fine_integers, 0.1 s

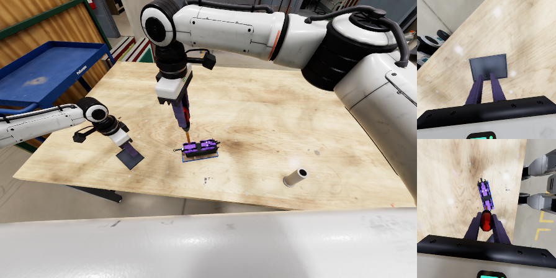R 459 67 240, 0 0 -100, -97 26 0, 30. L 459 332 36, 0 0 -100, 64 77 0, 22. Base. Head -2 56. Camera 141 -3 591, 56 -2 -83, -4 -100 0
45876,6684,24023,19129,-24849,-14,3029,45880,33246,3625,10742,29499,15,2165,0,0,0,-365,9783

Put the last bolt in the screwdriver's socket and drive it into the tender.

45878,6783,23723,19133,-24854,-6,2027,45784,33349,2625,10745,29501,22,2165,-2,-5,1,-363,9781
